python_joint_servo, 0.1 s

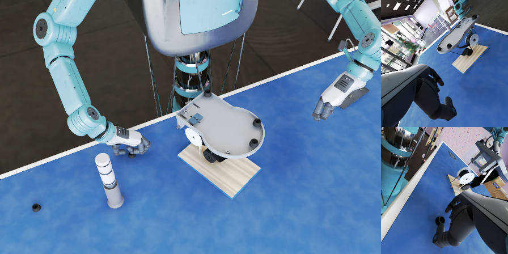R joints -14 41 -2 90 80 -62 -85, 280 -346 11, 0 0 -100, 35 94 0, 21, tips 17 22 106, 17 72 108, 6 44 74. L joints 48 29 -42 77 75 -74 -49, 518 156 192, 0 0 -100, -26 97 0, 21, tips 17 -22 106, 17 -72 108, 6 -43 74. Torso joints 404. Base. Camera 963 -477 980, -56 28 -78, 44 90 0
right.servo_j([-0.240, 0.712, -0.037, 1.563, 1.395, -1.080, -1.482])
right.gripper.move(0.021)
right.move_thumb(0.017, 0.022, 0.106)
right.move_index(0.017, 0.072, 0.108)
right.move_middle(0.006, 0.044, 0.074)
left.servo_j([0.842, 0.507, -0.729, 1.345, 1.302, -1.283, -0.863])
left.gripper.move(0.021)
left.move_thumb(0.017, -0.022, 0.106)
left.move_index(0.017, -0.072, 0.108)
left.move_middle(0.006, -0.043, 0.074)
torso.move(0.404)
base.move(0.000, 0.000, 0.000)

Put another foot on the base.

right.servo_j([-0.228, 0.698, -0.048, 1.528, 1.393, -1.070, -1.509])
right.gripper.move(0.022)
right.move_thumb(0.016, 0.021, 0.107)
right.move_index(0.016, 0.072, 0.108)
left.gripper.move(0.020)
